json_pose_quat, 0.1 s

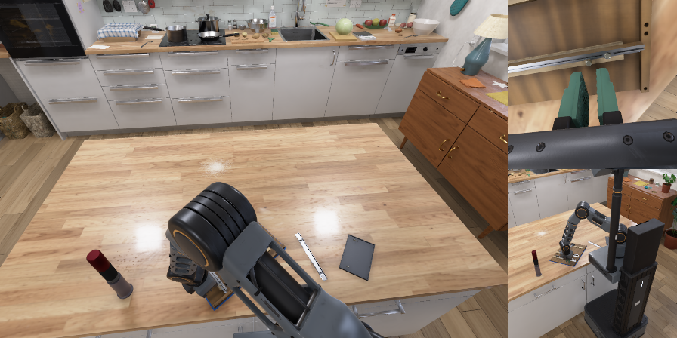R 356 281 41, 15 -20 -97, -80 -60 0, 13. Base. Camera 23 161 829, 73 -5 -68, -7 -100 0
{"arm": {"position": [0.356, 0.281, 0.041], "rotation": [0.055, 0.889, -0.441, 0.112], "gripper": 0.013}, "base": [0.000, 0.000, 0.000]}

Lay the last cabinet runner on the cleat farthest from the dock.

{"arm": {"position": [0.360, 0.265, 0.062], "rotation": [0.058, 0.871, -0.475, 0.107], "gripper": 0.040}}
